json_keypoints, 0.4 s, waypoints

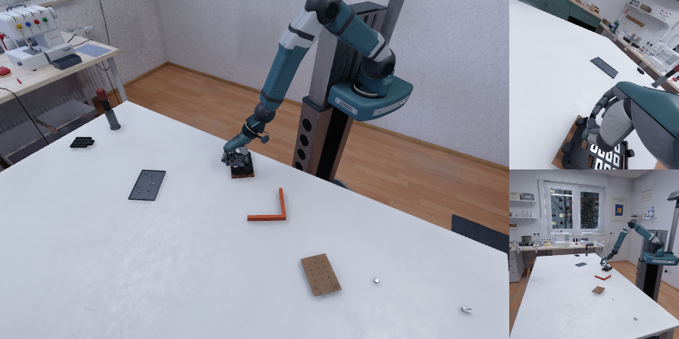R -33 -554 46, 18 -9 -98, -46 -89 -1, 4, tips 18 33 106, 18 59 108, 7 44 68. Base. Camera 624 -907 780, -58 39 -71, 54 84 2
{"arm": {"points": [-55.5, -543.3, 163.9, -28.1, -543.5, 46.5, -38.9, -564.4, 46.3], "thumb": [18.0, 32.8, 106.3], "index": [18.4, 58.6, 108.2], "middle": [6.5, 44.1, 67.9]}, "base": [0.0, 0.0, 0.000]}

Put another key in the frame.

{"arm": {"points": [-119.8, -542.3, 163.8, -93.8, -546.5, 46.3, -105.6, -564.2, 46.2], "thumb": [17.5, 34.3, 104.8], "index": [19.2, 55.2, 106.6], "middle": [6.5, 44.2, 67.9]}}
